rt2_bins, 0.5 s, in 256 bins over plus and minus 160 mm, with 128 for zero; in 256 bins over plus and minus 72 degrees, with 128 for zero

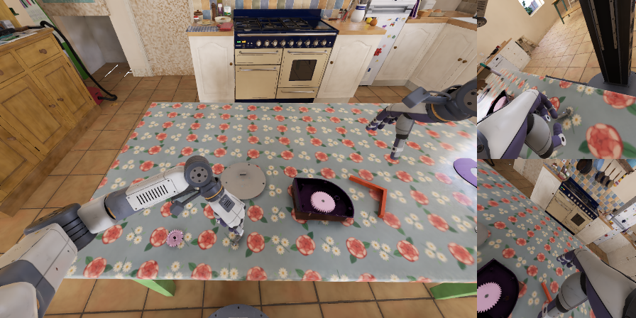R 509 -389 1053, 0 0 -100, 100 0 0, 96, tips 15 -12 123, 21 106 124, 4 106 125, -13 107 122, -28 104 102. L 364 29 815, 0 1 -100, 56 83 1, 3, tips 17 -32 105, 19 -56 105, 6 -43 73, -10 -40 65, -21 -39 59. Base. Camera 130 0 1379, 68 0 -73, 0 -100 0

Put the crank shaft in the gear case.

0 128 128 128 128 128 128 0 128 128 128 128 128 128 128 128 128 128 128 128 128 128 128 123 115 107 128 128 119 242 128 134 131 126 117 134 128 128 130 128 128 130 128 128 130 128 128 128
